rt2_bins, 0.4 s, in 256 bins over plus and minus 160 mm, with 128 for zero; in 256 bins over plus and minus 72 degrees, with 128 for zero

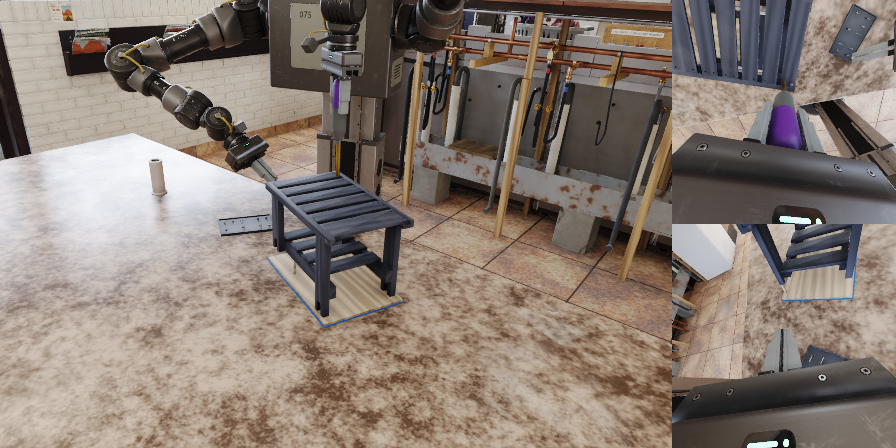R 358 -62 138, 14 81 -57, 94 -29 -19, 2. L 417 142 363, 1 -1 -100, -71 -71 0, 32. Base. Camera 1478 517 624, -85 -30 -44, -35 94 3

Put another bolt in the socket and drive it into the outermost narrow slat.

0 132 165 159 165 104 130 255 128 128 127 128 128 128 255 128 128 128
